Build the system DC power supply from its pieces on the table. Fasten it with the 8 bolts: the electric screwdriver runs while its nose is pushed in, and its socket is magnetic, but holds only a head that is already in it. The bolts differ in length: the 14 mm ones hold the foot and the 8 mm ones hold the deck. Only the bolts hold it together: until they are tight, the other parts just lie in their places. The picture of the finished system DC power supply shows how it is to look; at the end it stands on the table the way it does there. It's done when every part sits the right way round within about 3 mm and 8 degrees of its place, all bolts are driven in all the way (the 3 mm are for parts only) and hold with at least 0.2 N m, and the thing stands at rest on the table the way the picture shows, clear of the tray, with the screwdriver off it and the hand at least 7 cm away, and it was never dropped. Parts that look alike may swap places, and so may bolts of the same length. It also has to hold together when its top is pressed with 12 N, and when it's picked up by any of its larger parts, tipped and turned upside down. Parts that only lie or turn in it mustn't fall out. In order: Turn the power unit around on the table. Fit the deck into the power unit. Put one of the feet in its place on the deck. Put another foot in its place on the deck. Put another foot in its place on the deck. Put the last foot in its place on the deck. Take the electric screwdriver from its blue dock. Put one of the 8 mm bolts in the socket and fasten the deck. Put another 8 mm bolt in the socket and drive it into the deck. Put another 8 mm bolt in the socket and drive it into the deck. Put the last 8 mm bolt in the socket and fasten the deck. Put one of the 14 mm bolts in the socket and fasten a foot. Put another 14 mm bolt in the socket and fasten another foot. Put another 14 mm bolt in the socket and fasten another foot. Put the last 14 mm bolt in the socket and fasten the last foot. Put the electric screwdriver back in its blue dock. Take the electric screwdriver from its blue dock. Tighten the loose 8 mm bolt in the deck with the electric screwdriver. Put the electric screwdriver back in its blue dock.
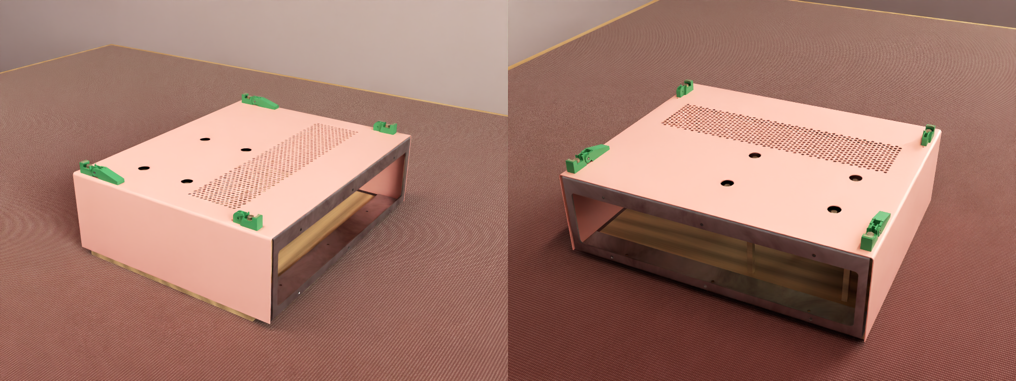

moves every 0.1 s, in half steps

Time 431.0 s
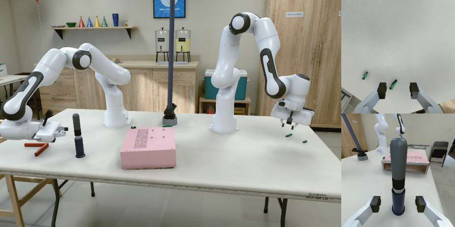C517 R373618571598509516516500401059e370534632 L662630605490599513410485542040e607491647

L540508534505464497500e524506507
L538508533505464497500
L535508531503464495500
L533508528505464495500
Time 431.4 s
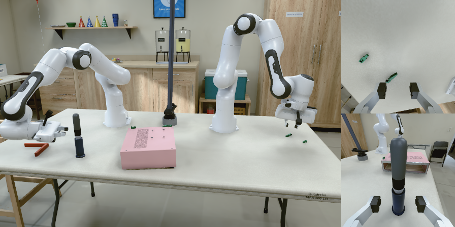C517 R373618571598509516516500401059e370534632 L670631613489599513402487515040e612493648

L530510526505464497500
L528508525505464497500
L526508525505464497500
L525508521505466495500
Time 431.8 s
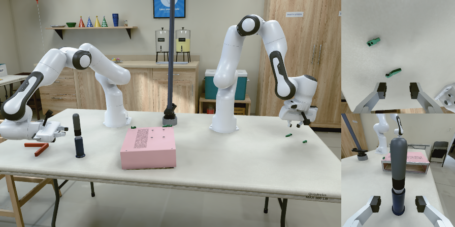C517 R373618571598509516516500401059e370534632 L676633618487598514401489487040e616494648

L523510520505466495500
L521512520505464497500
L523510520505464497500
L522510518507464494500
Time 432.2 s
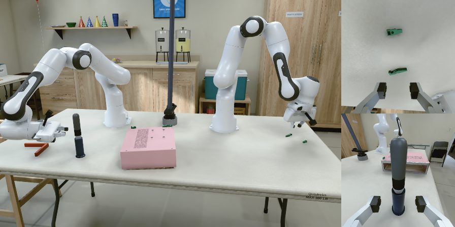C517 R373618571598509516516500401059e370534632 L681635622487598514409493460040e620496647

L519510514507466494500
L519510512505468497500
L515512511505470497500
L512510508505476497500
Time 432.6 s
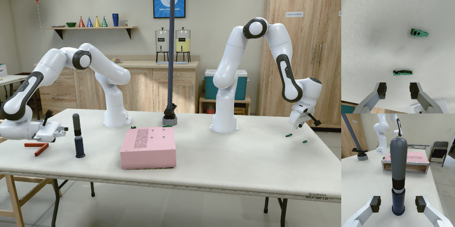C517 R373618571598509516516500401059e370534632 L685638625486598515421498438040e623498646

L509506504503484497500
L505504503
L500502502500498500500
hold
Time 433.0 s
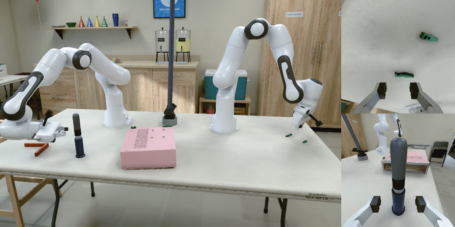C517 R373618571598509516516500401059e370534632 L686639626486598516426500432040e624499645

hold
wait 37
L500500500500500500504
L500500500500496498500
L498500500502492498500
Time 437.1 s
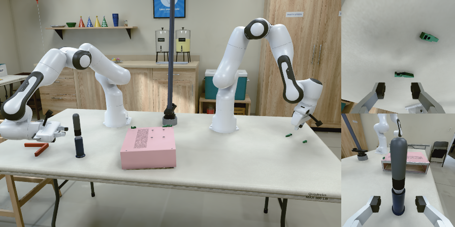C517 R373618571598509516516500401059e370534632 L686639626486598515427500431044e624499645

L498502500502484498500
L498502500501478496500
L496504501503470495500
L496502501505466495503
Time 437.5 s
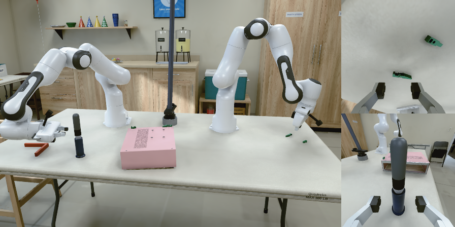C517 R373618571598509516516500401059e370534632 L686639626486598515440503420044e624499644

L496504501505464493500
L496502501505464493503
L496502501503464493500
L497502503503466493500
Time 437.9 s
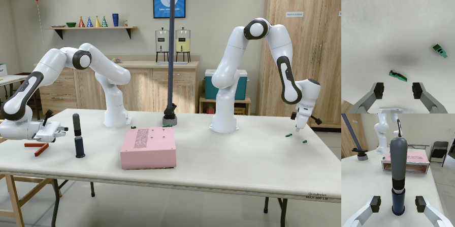C517 R373618571598509516516500401059e370534632 L685640626487598514461508408048e623499643

L497504503503466495500e500500502
L496502501503464495505
L496502501505464495500
L496502501505466493500
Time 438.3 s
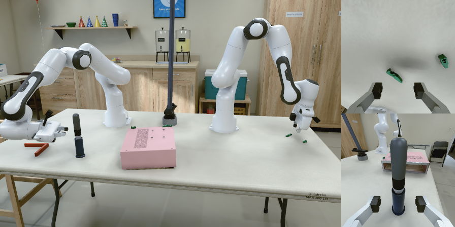C517 R373618571598509516516500401059e370534632 L684640627488598514491512401053e623499643

L497502503503466493500
L496502501503464495504
L496504501503464495500
L496506501503464495500
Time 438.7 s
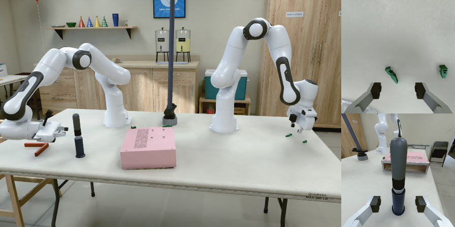C517 R373618571598509516516500401059e370534632 L684641627489599513515515402057e622499642

L497504503503464495500
L497502503503466495504
L497502503503466493500
L496502499503464493503
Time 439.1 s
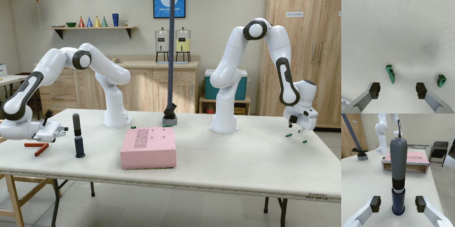C517 R373618571598509516516500401059e370534632 L683642628489599512542515411061e622499640

L496502501503464495500
L496504501503466495500
L495504503503464495500
L494504501503464495504
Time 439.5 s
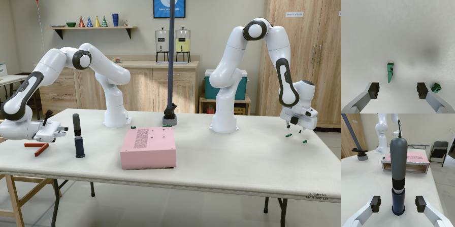C517 R373618571598509516516500401059e370534632 L682642628490599511568515428064e621499639

L494504501503464495500
L496504501501464496500
L496502501501466496500
L496502501503466495500
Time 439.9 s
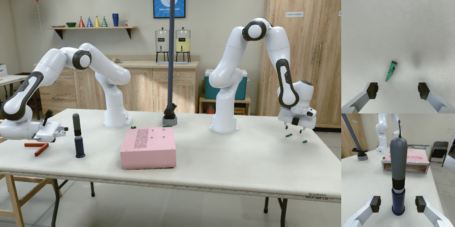C517 R373618571598509516516500401059e370534632 L681643628491599510586513450068e620499637

L496502501503464495500e500500500
L496502501501464496504
L496502501501464496500
L496504501503464495500
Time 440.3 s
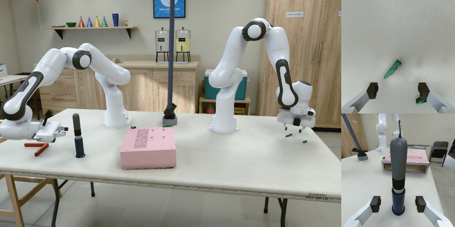C517 R373618571598509516516500401059e370534632 L680643628492599509596510476072e620499637

L496504501503464495500
L496504501501466496500
L497502503501466496500
L496502501502464498500
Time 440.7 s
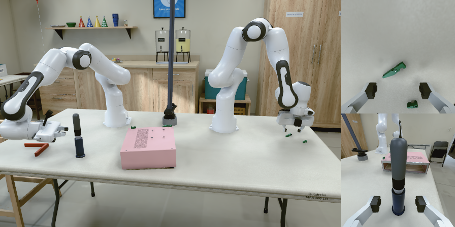C517 R373618571598509516516500401059e370534632 L679644629492599509600508500072e619500635

L496502501502464498503
L496504501501464496500e489506476
L496504501501464496500e482508465
L494504501503464495500e482510463
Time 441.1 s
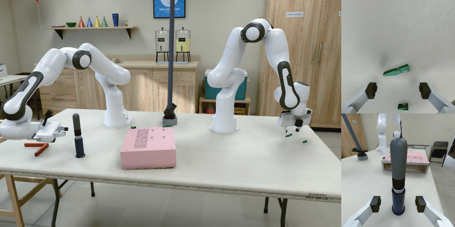C517 R373618571598509516516500401059e370534632 L678645629493599508595505531072e617501630

R500500500 L497502503503464495503e482510465
L496502501502466498497e480512463
L498502500502468498500e483512467
L498502500502472498500e483512471
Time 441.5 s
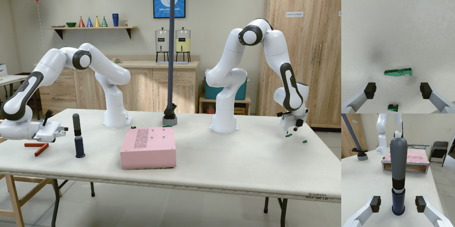C517 R373618571598509516516500401059e370534632 L677645629493600507583502555073e614503623

L496502501502482498500
L498502500502490498500e492508483
L500502502500494500500
L500502500500498500500
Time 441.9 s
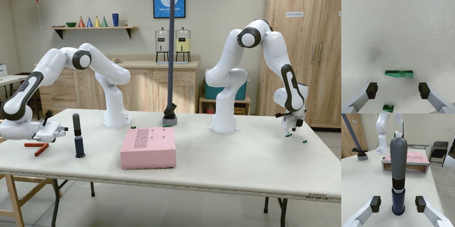C517 R373618571598509516516500401059e370534632 L677646629494600507577501564070e612504620

hold
L500500500
hold
L500500500
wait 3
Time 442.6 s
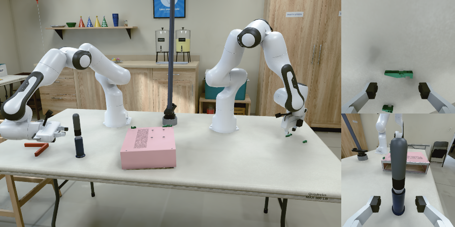C517 R373618571598509516516500401059e370534632 L677646629494600507577501564070e612504620

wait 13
L500502500
L500508502e501508487
L501516504
L499522504e508520478
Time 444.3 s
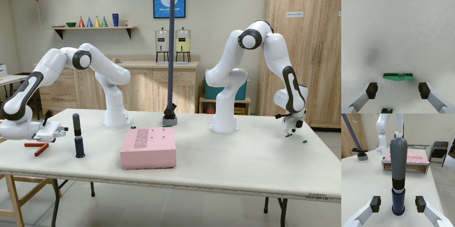C517 R373618571598509516516500401059e370534632 L677648630494600507577501563070e613506618

L500522502
L500516500
L500510502
hold
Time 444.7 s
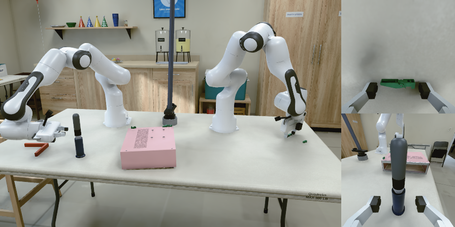C517 R373618571598509516516500401059e370534632 L677651630494600507577501563070e614509615

L500502500
hold
L500502500500500500460
L500500500500500500460
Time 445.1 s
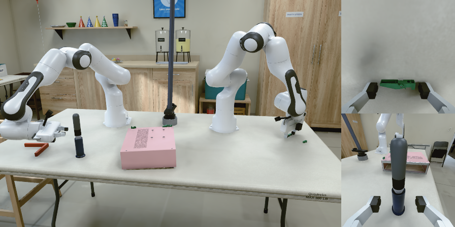C517 R373618571598509516516500401059e370534632 L677652630494600507577501564069e615509615

L500500500500500500460
L500500500500500500460
L500500500500500500490
L500500500500500500490
L500500500500500500490
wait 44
L500496500
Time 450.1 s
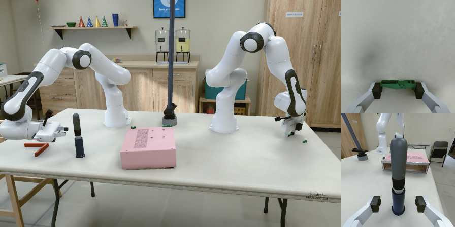C517 R373618571598509516516500401059e370534632 L677652630494600507577501564054e615509615

L500486500e485494499
L500476498
L492468490497506505500e469480509
L482466481494514510500
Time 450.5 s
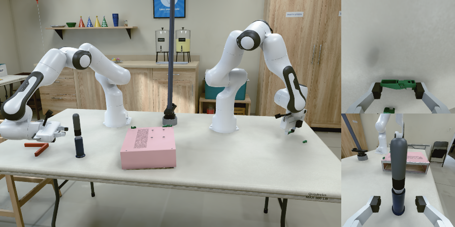C517 R373618571598509516516500401059e370534632 L676646629492600505579504561054e610506616

L469472470488522513500
L459480462485528516500
L453484455483530516500
L448484450483530516500
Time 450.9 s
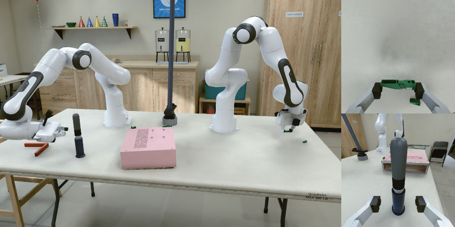C517 R373618571598509516516500401059e370534632 L668642622483599498588516545054e607500624

L442484447483528518500
L437484444483528518500
L431484443481528516500
L424484441481528514500
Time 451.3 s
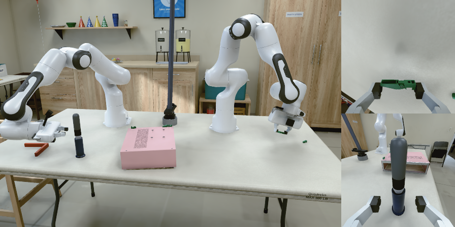C517 R373618571598509516516500401059e370534632 L652638608468594490592533519054e604495632

L418484440481528514500
L413482439481528516500
L409484440481526516500
L406484444483524514500
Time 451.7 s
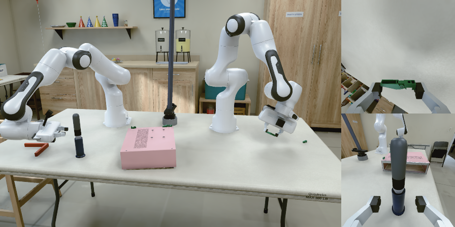C517 R373618571598509516516500401059e370534632 L633635595456588485590544494054e601492638

L407486446483522514500
L407486448483522514500
L404488453482522512500
L401488460482520512500
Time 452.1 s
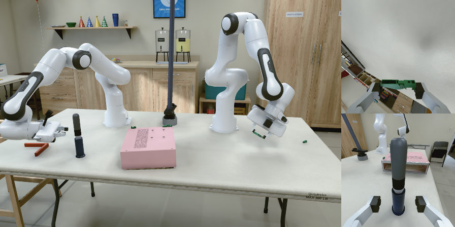C517 R373618571598509516516500401059e370534632 L613632585445582482583549473054e597491640

L401488466482518512500
L400486472482518512500
L399486477482520512500
L397488479481520514500
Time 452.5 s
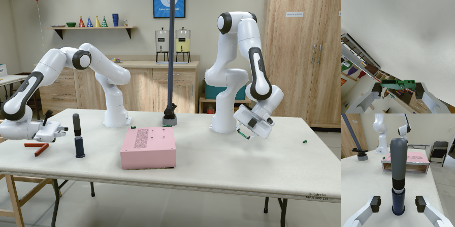C517 R373618571598509516516500401059e370534632 L593629579437575481575551457054e593490641

L396488482481520514500
L395486486481520514500
L396486490481520514500
L398486493479520515500
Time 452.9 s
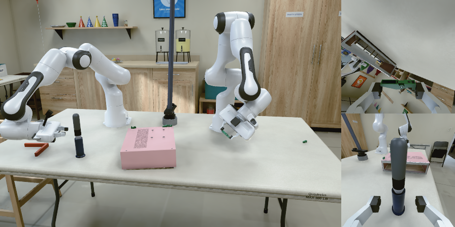C517 R373618571598509516516500401059e370534632 L571626576427566481561551439054e588490640

L396484494477520515500
L394480494475520518500
L397482496475520518500
L402484499475520518500
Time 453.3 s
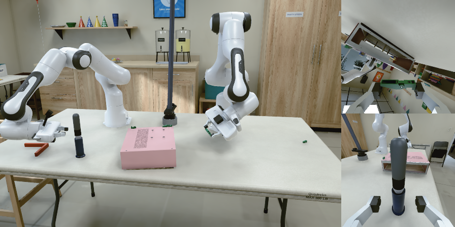C517 R373618571598509516516500401059e370534632 L546622575416551483543543420054e584491639

L408486501473520518500
L415488502473520518500
L420488501474520520500
L424488498474518520500
